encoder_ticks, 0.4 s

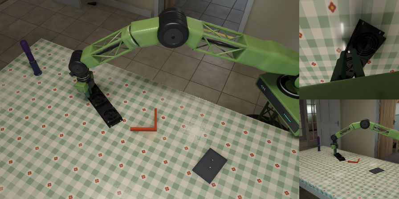R joints 18 66 54 0 60 -165, 1078 -331 33, 0 0 -100, -54 -84 0, 16. Torso joints 605. Base. Camera 1029 597 1084, -19 -60 -78, -95 30 0
2253,2796,2667,2045,2725,170,16,605,0,0,2048

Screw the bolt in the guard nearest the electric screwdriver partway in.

2252,2799,2668,2045,2721,171,13,605,0,0,2048
